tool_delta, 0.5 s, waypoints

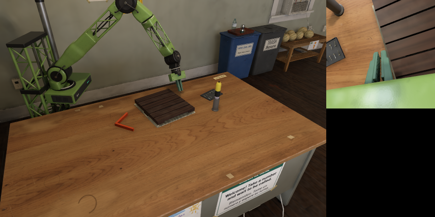R 121 803 1406, 25 87 -43, -88 2 -47, 6. Base. Camera 876, 0 56 83, 100 1 0

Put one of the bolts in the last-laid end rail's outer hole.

R453679456497442514494 B500500500
